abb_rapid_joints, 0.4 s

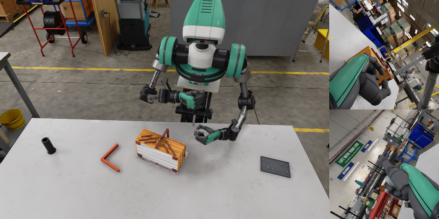R joints 46 16 -27 109 103 -47 49, 450 84 405, -51 84 20, 86 51 8, 0, tips 67 95 79, 22 34 73, 5 31 63, -11 30 61, -28 40 71. L joints 12 23 -12 103 116 -48 9, 482 47 167, -20 -97 14, -98 20 -4, 4, tips 17 -33 106, 18 -61 107, 7 -44 73, -10 -41 65, -22 -40 58. Torso joints 206. Base. Camera 1273 101 1053, -70 -19 -69, -26 97 -1
T_ROB_R: MoveAbsJ [46.5,16.4,-27.2,108.6,102.8,-46.6,49.1], vmax, fine, tool0;
T_ROB_R: g_MoveTo 0.0;
T_ROB_R: Set_thumb [66.9,95.3,78.9];
T_ROB_R: Set_index [21.7,33.9,72.9];
T_ROB_R: Set_middle [5.2,30.5,63.0];
T_ROB_R: Set_ring [-10.9,29.8,60.8];
T_ROB_R: Set_little [-27.9,40.0,70.9];
T_ROB_L: MoveAbsJ [12.3,23.4,-11.6,102.9,115.8,-47.9,9.1], vmax, fine, tool0;
T_ROB_L: g_MoveTo 4.0;
T_ROB_L: Set_thumb [17.4,-33.4,105.8];
T_ROB_L: Set_index [18.1,-61.2,107.5];
T_ROB_L: Set_middle [6.7,-43.7,73.5];
T_ROB_L: Set_ring [-10.3,-40.6,65.2];
T_ROB_L: Set_little [-21.7,-39.7,58.3];
Set_torso [206.0];
Set_base [0.0,0.0,0.0];

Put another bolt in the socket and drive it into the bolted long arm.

T_ROB_R: MoveAbsJ [47.2,19.7,-18.8,102.5,111.6,-55.8,43.6], vmax, fine, tool0;
T_ROB_R: Set_thumb [64.4,95.7,79.5];
T_ROB_R: Set_index [22.2,35.3,66.2];
T_ROB_R: Set_middle [5.1,33.4,57.3];
T_ROB_R: Set_ring [-11.0,31.7,56.7];
T_ROB_R: Set_little [-28.0,40.3,68.5];
T_ROB_L: MoveAbsJ [19.6,34.0,-20.1,109.7,95.2,-37.2,26.9], vmax, fine, tool0;
T_ROB_L: g_MoveTo 3.7;
T_ROB_L: Set_thumb [17.3,-33.3,105.8];
T_ROB_L: Set_index [18.1,-61.1,107.4];
T_ROB_L: Set_middle [6.6,-43.8,73.7];
T_ROB_L: Set_ring [-10.3,-40.6,65.4];
T_ROB_L: Set_little [-21.5,-38.7,59.6];
Set_base [0.1,0.0,0.0];
